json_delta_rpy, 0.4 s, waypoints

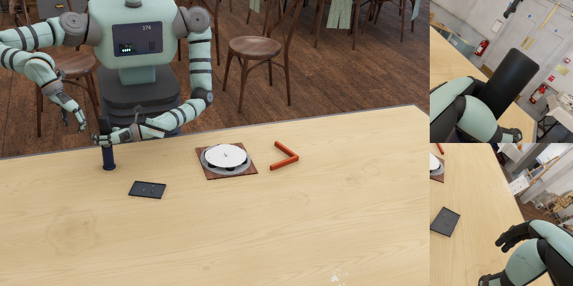R 505 -272 271, 0 0 -100, 76 65 0, 46, tips 13 10 105, 20 69 105, 6 69 105. L 336 -196 130, -63 -76 -15, -77 64 4, 35, tips 13 -15 105, 20 -63 105, 5 -63 105. Base. Camera 1898 -235 1050, -81 25 -53, 28 96 2

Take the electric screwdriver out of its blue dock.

{"right": {"position": {"x": 0.0, "y": 0.1, "z": 0.0}, "thumb": {"thumb_x": 0.1, "thumb_y": 0.2, "thumb_z": 0.0}, "index": {"index_x": 0.0, "index_y": 0.2, "index_z": 0.0}, "middle": {"middle_x": 0.0, "middle_y": -0.2, "middle_z": 0.0}}, "left": {"grip": 0.26, "thumb": {"thumb_x": -0.5, "thumb_y": -7.1, "thumb_z": 0.0}, "index": {"index_x": 0.0, "index_y": 8.0, "index_z": 0.0}, "middle": {"middle_x": 0.0, "middle_y": 8.0, "middle_z": 0.0}}, "base": {"forward": 0.0, "left": -0.1, "turn_left": 0.0}}
